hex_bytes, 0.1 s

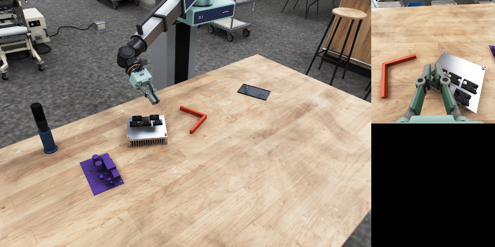R -96 600 928, 58 46 -68, -76 0 -65, 8. Base. Camera 723, 3 61 79, 100 -4 0

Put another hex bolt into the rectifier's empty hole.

7D990380D73B877834FEE800800800
